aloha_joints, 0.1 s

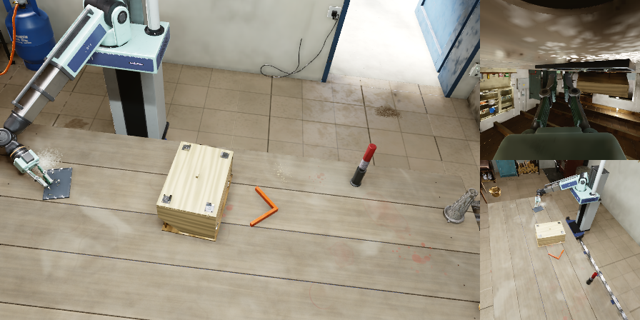R joints 28 64 95 95 66 -76 63, 669 -98 33, 45 76 -47, -88 48 -7, 12. Torso joints 695. Base. Camera 1567 637 1339, -66 -1 -75, -10 99 8
[0.485, 1.115, 0.095, 0.095, 1.149, -1.325, 1.103, 0.12, 0.695, 0.000, 0.000, 0.000]

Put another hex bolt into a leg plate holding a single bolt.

[0.485, 1.112, 0.096, 0.096, 1.146, -1.322, 1.101, 0.12, 0.695, 0.000, 0.000, 0.000]
